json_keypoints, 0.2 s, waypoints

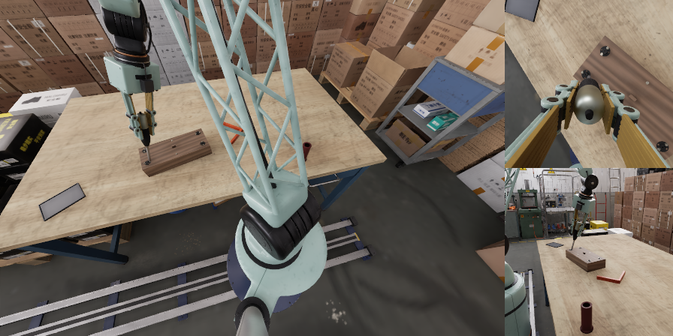R 631 -63 211, 10 34 -93, 2 -94 -34, 35. Base. Camera 16 148 668, 29 -49 -82, -86 -51 0
{"arm": {"points": [619.0, -104.2, 323.2, 630.4, -37.3, 220.5, 631.3, -88.9, 201.7]}, "base": [0.0, 0.0, 0.000]}

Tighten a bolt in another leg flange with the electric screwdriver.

{"arm": {"points": [619.0, -103.2, 322.4, 630.6, -41.9, 217.7, 631.3, -82.5, 202.9]}, "base": [0.1, 0.0, 0.000]}
